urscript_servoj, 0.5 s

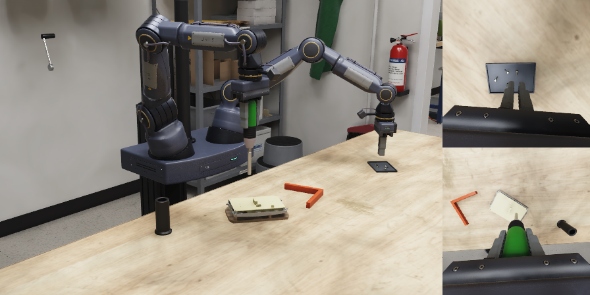R joints 7 28 22 70 -29 89 14, 519 -243 289, -1 0 -100, 1 -100 0, 35. L joints 18 49 -13 60 -9 63 18, 563 458 58, -1 -1 -100, -65 76 0, 8. Torso joints 454. Base. Camera 1480 -1347 644, -67 69 -28, 72 70 0
servoj([0.1251, 0.4821, 0.3799, 1.2286, -0.5125, 1.5512, 0.2471]) # right
rq_move(173) # right
servoj([0.3166, 0.8618, -0.2339, 1.0407, -0.1484, 1.0997, 0.3077]) # left
rq_move(237) # left
set_torso([0.454])
set_base([0.000, 0.000, 0.0000])

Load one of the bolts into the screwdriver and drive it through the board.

servoj([0.1243, 0.4815, 0.3803, 1.2265, -0.5124, 1.5539, 0.2469]) # right
rq_move(255) # right
servoj([0.3305, 0.9007, -0.2337, 1.0676, -0.1462, 1.0330, 0.3094]) # left
rq_move(234) # left
